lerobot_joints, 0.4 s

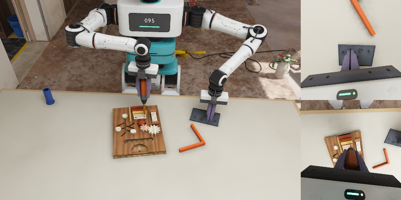R joints 96 16 -93 100 -85 87 -87, 406 -11 172, 0 0 -100, 17 99 0, 33. L joints 80 67 -104 111 -103 69 42, 391 326 15, 1 -1 -100, -8 -100 1, 2. Torso joints 349. Base. Camera 1364 76 975, -75 -4 -66, -6 100 0
{"right_j1.pos": 95.7, "right_j2.pos": 15.9, "right_j3.pos": -93.2, "right_j4.pos": 99.5, "right_j5.pos": -84.7, "right_j6.pos": 87.1, "right_j7.pos": -86.8, "right_grip.pos": 26, "left_j1.pos": 79.7, "left_j2.pos": 67.1, "left_j3.pos": -104.5, "left_j4.pos": 111.3, "left_j5.pos": -103.1, "left_j6.pos": 69.0, "left_j7.pos": 42.5, "left_grip.pos": 2, "t1.pos": 348.7, "forward.pos": 0.0, "left.pos": 0.0, "turn_left.pos": 0.0}

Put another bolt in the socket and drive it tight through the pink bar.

{"right_j1.pos": 95.8, "right_j2.pos": 15.4, "right_j3.pos": -93.3, "right_j4.pos": 99.2, "right_j5.pos": -84.7, "right_j6.pos": 87.3, "right_j7.pos": -86.7, "right_grip.pos": 18, "left_j1.pos": 79.6, "left_j2.pos": 67.1, "left_j3.pos": -104.5, "left_j4.pos": 111.3, "left_j5.pos": -103.1, "left_j6.pos": 68.9, "left_j7.pos": 42.5, "left_grip.pos": 4, "t1.pos": 348.6, "forward.pos": 0.0, "left.pos": 0.0, "turn_left.pos": 0.0}
